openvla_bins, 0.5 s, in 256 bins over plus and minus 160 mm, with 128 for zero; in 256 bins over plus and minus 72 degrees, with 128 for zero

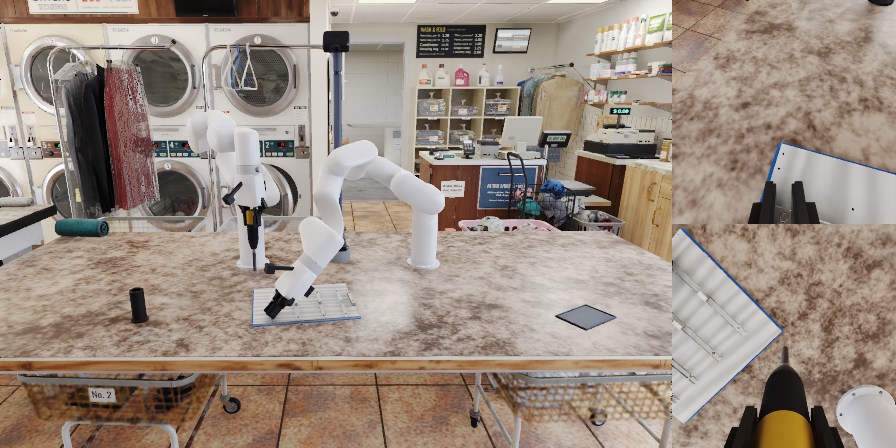R -272 -17 1470, 2 96 27, -82 -14 55, 35. L -178 242 1302, -64 76 -10, -43 -24 87, 10. Camera 627, 0 -96 -27

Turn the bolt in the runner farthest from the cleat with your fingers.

128 128 128 128 128 128 0 128 128 128 128 128 128 0
